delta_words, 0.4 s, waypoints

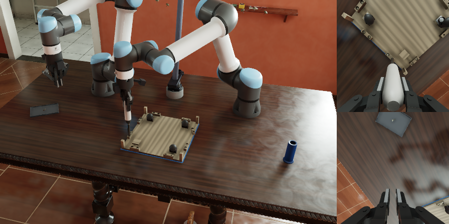R -508 798 1431, 0 100 0, 70 0 71, 11. L -186 872 1345, 0 100 0, 45 0 -89, 29. Camera 1075, 0 56 83, 100 -1 0

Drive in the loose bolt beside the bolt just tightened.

R right 0 L right 1 up 9 away 1 tipaway 0 close 29
